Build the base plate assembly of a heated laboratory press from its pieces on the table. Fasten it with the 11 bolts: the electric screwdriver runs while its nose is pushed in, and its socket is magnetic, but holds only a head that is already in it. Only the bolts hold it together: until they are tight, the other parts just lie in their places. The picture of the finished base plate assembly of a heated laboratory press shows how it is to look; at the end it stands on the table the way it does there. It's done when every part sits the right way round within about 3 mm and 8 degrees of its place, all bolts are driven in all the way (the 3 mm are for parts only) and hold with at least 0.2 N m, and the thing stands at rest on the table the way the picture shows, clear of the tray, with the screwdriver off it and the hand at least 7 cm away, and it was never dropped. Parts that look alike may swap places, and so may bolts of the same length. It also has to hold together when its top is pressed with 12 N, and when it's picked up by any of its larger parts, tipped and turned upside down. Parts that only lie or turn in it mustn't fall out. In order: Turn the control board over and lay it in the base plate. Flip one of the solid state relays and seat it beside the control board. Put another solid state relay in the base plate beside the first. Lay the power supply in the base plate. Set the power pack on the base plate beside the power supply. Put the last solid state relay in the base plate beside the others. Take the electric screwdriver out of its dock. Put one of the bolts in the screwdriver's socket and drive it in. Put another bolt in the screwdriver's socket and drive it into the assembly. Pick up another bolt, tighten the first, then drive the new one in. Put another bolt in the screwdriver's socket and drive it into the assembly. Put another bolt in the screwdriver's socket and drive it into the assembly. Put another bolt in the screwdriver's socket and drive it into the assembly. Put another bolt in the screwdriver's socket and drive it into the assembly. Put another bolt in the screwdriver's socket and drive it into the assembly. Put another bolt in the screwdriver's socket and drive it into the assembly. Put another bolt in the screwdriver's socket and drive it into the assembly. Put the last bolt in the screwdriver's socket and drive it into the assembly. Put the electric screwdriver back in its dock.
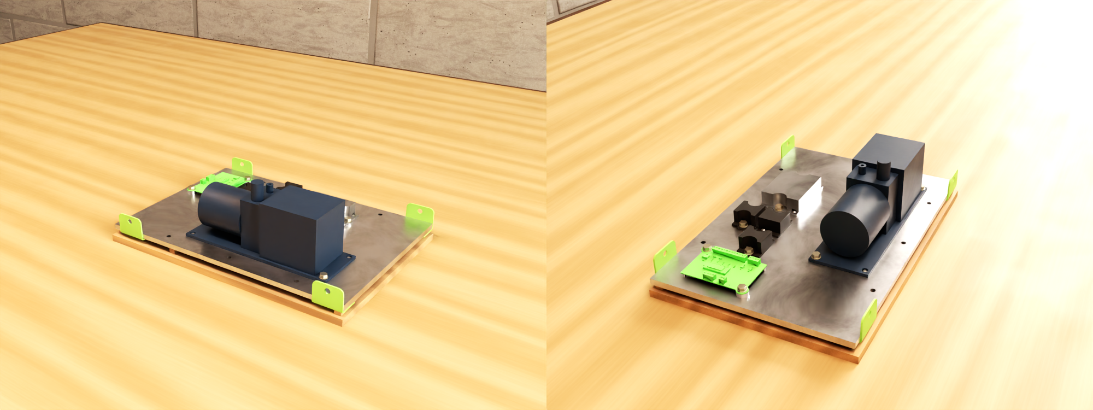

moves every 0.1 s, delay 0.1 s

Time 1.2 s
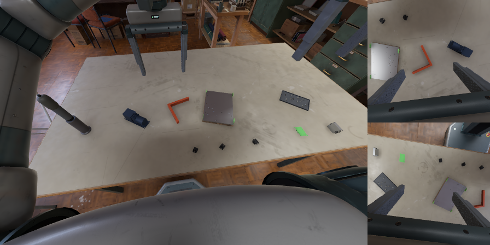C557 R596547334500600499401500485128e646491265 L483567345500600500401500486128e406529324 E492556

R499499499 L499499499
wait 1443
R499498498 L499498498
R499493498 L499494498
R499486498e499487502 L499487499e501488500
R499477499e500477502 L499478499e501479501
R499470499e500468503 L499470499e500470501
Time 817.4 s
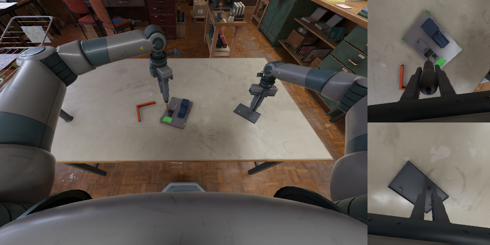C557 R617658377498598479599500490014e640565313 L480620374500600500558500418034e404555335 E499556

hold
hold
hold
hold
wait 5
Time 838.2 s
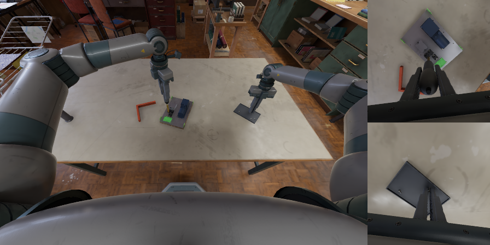C557 R617661377497598480599500488006e640566313 L480622374500600500558500418034e405557336 E499556

hold
hold
L499503499
L499504499
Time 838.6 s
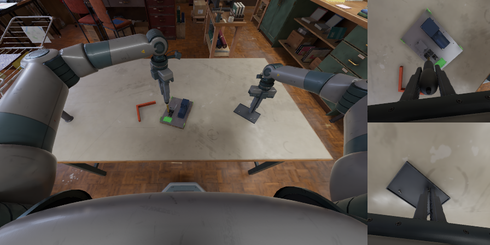C556 R617661377497598480599500488006e640566313 L480623375500600500558500418034e405557336 E499556

hold
hold
L499504499
hold
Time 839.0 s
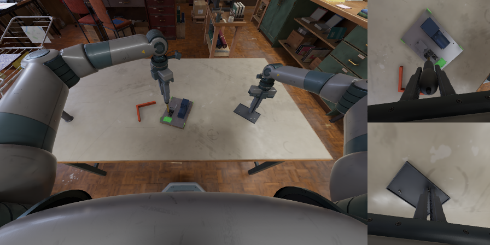C557 R606658372497598480599500489006e630563309 L470620369500600500558500419034e394555330 E499556

hold
hold
L499504499
hold
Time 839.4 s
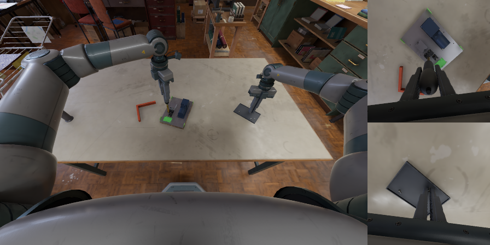C557 R606658372497598480599500489006e630563309 L470620369500600500558500419034e394555330 E499556

L499504499
L499504499
hold
L499504499
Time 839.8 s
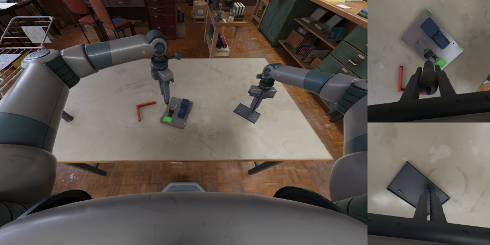C557 R606658372497598480599500489006e630563309 L470621369500600500558500419034e394555330 E499556

hold
L499504499
hold
L499504499
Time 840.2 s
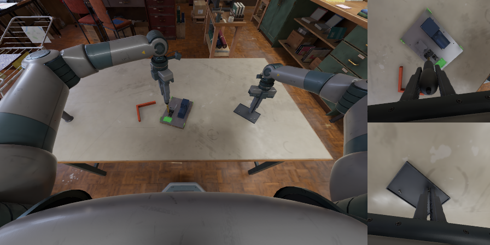C557 R606658372497598480599500489006e630563309 L470621369500600500558500419034e394555330 E499556

hold
L499504499
hold
L499504499
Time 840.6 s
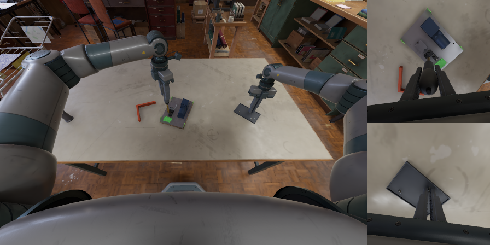C557 R606658372497598480599500489006e630563309 L470621369500600500558500419034e394555330 E499556

hold
L499504499
hold
L499504499
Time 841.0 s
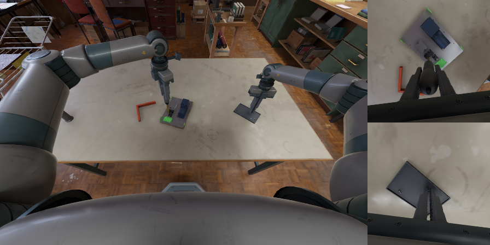C557 R606658372497598480599500489006e630563309 L470621369500600500558500419034e394555330 E499556

hold
hold
hold
Le503521499
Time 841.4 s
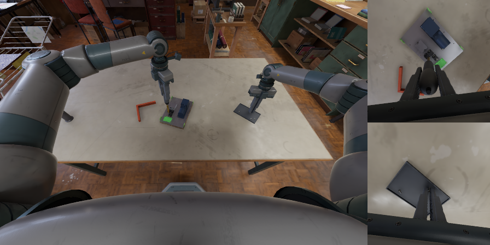C557 R606658372497598480599500489006e630563309 L470621369500600500558500419034e395555330 E499556

hold
hold
hold
hold
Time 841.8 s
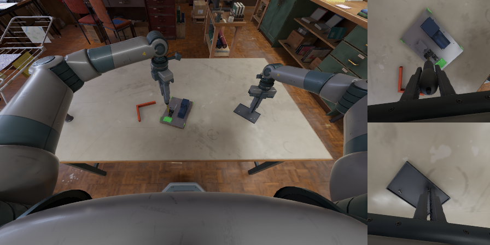C557 R606658372497598480599500489006e630563309 L470621369500600500558500419034e395560330 E499556

hold
hold
hold
hold
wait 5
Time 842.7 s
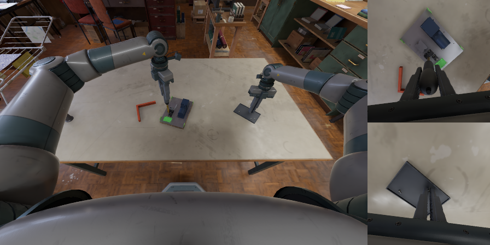C557 R606658372497598480599500489006e630563309 L470621369500600500558500419034e395560330 E499556

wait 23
R498495497
R496491495
R491491491
R488495487
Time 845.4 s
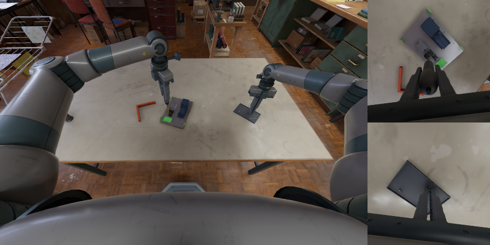C557 R606657372497598480599500489006e630563308 L470621369500600500558500419034e395560330 E499556

R489502487
R492505491
R496505496499500500500
R498503498499500500507
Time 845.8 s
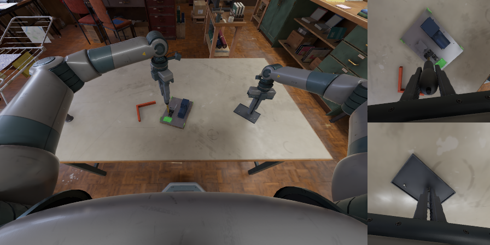C557 R602657368497598480599500489006e632562307 L470621369500600500558500419034e395560330 E499556

hold
hold
hold
hold
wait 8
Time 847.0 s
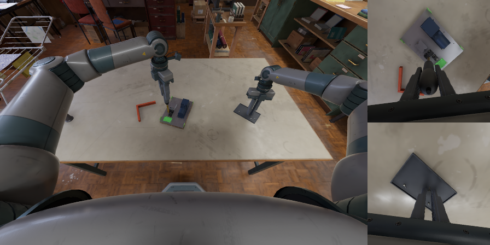C557 R602658368497598479599500489013e632563307 L470621369500600500558500419034e395560330 E499556

hold
hold
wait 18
R499497500
R499490500
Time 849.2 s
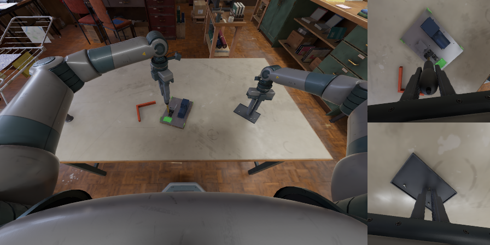C557 R602658368497598479599500489013e632563307 L470621369500600500558500419034e395560330 E499556

R499482500501499500500
R499478499501494501500
R499479499502489502500
R500484500503483503500
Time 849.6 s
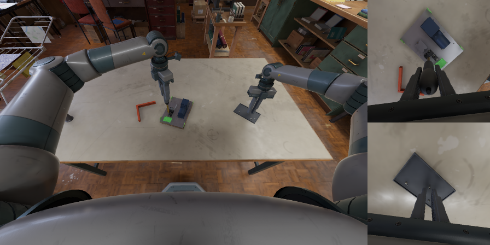C556 R613657373497598480599501490013e643564311 L480624375500600500558500418034e405563335 E499556

R500490501503480503500
R499495501503477504500
R499498501503477504500
R499499501504477504500
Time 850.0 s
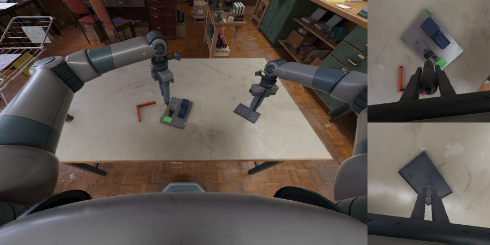C557 R602650368498598482600504509013e634559305 L470621369500600500558500419034e395560330 E499556

R500499501504477503500
R500499501504477503500
R499499501503477502500
R499499501503477502500
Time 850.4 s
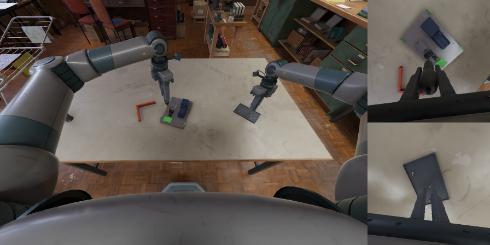C557 R602650369498599486593507536013e636559303 L470621369500600500558500419034e395560330 E499556

R499499501503477502500
R499499501504477502500
R499499501504476502500e502498498
R500499501504476502500
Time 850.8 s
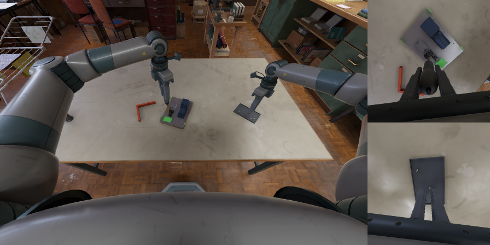C557 R602650370499599489580507560013e637559302 L470621369500600500558500419034e395560330 E499556

R500499501503477502503
R499499501503477501500
R498499501503477501497
R499499501503476501500
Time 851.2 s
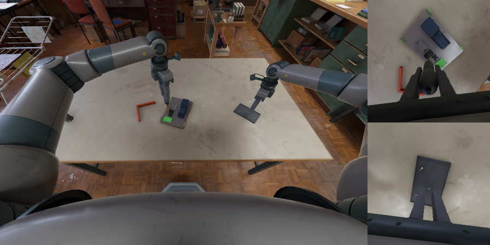C557 R603650370499600493560506580016e638559301 L470621369500600500558500419034e395560330 E499556

R499499501503477501500
R499499501503477500500
R499499501504477500500
R499499501503476500500
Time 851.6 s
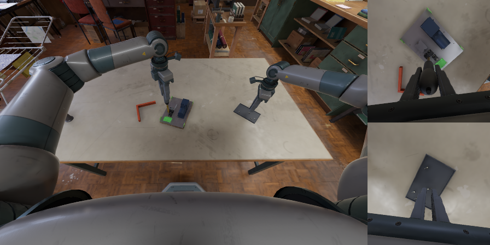C557 R602650371499600497533503594014e639559300 L470621369500600500558500419034e395560330 E499556

R500499501503476500497
R500499501503477500509
R500499501503477499500e501497499
R499499501503477499500
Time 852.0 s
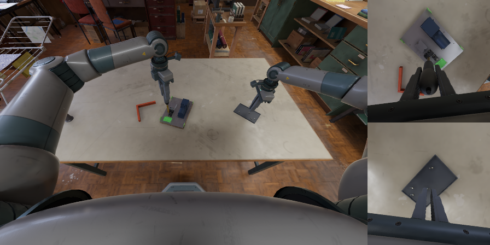C557 R602650372500600501506499600013e640559298 L470621369500600500558500419034e395560330 E499556

R499498501503476499500
R499499501503477499500
R500499501503477498500
R500499501503477498503
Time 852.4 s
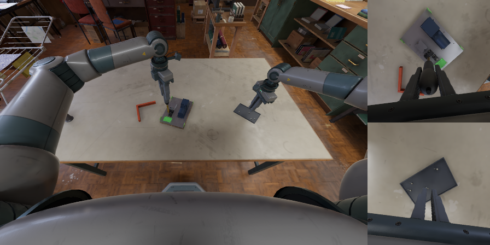C557 R602650372500600504478496598013e641558297 L470621369500600500558500419034e395560330 E499556

R499499501503476498497
R499499501503476498497
R499498501503477498500
R499499501503477497497
